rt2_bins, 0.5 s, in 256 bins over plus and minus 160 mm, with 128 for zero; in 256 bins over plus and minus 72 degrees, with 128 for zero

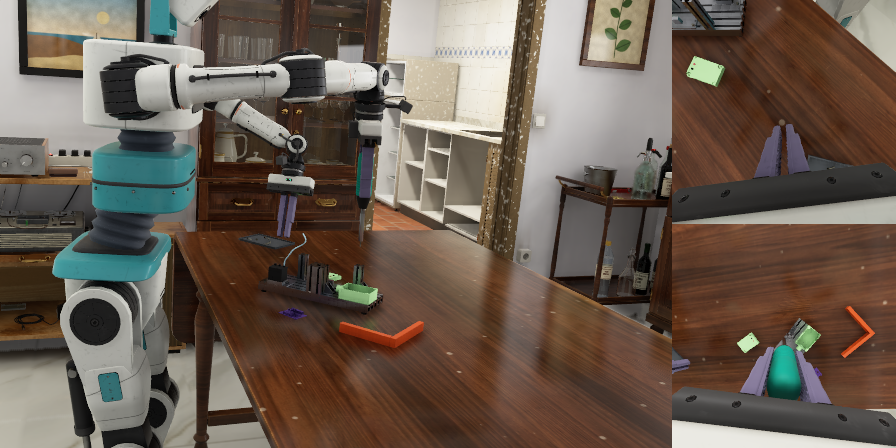R 524 56 1030, 2 10 -99, 0 -100 -10, 37. L 351 435 828, -10 -33 -94, -95 32 -2, 9. Base. Camera 319 -1540 1292, 9 97 -21, 99 -8 7

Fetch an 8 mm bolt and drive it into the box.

0 141 121 69 121 131 129 254 90 217 118 150 121 123 236 128 128 128
